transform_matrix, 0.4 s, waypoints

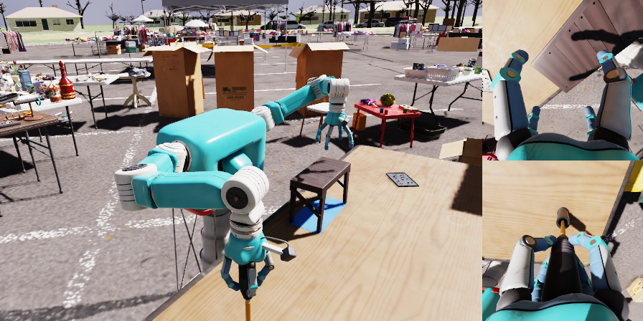R 516 -505 237, -1 1 -100, -66 -75 0, 28, tips 0 -21 123, 21 0 123, 0 21 123, -20 0 123. L 385 289 280, 0 0 -100, -2 -100 0, 124, tips 0 69 123, 69 0 123, 0 -69 123, -68 0 123. Base. Camera 825 -938 722, -55 75 -38, 81 58 -2
right matrix: 0.752 -0.659 -0.006 0.516 -0.659 -0.753 0.008 -0.505 -0.010 -0.002 -1.000 0.237; gripper: 0.028; thumb: 0.000 -0.021 0.123; index: 0.021 0.000 0.123; middle: 0.000 0.021 0.123; ring: -0.020 0.000 0.123
left matrix: 1.000 -0.021 0.003 0.385 -0.021 -1.000 -0.002 0.289 0.003 0.002 -1.000 0.280; gripper: 0.124; thumb: 0.000 0.069 0.123; index: 0.069 0.000 0.123; middle: 0.000 -0.069 0.123; ring: -0.068 0.000 0.123
base: 0.000 0.000 0.000

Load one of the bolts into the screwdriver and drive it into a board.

right matrix: 0.753 -0.659 -0.006 0.496 -0.658 -0.753 0.007 -0.470 -0.009 -0.001 -1.000 0.284; gripper: 0.014; thumb: 0.000 0.002 0.110; index: -0.013 -0.001 0.100; middle: 0.002 -0.012 0.101; ring: 0.012 -0.001 0.101
left matrix: 1.000 -0.021 0.004 0.385 -0.021 -1.000 -0.003 0.289 0.004 0.003 -1.000 0.280; middle: 0.000 -0.068 0.123
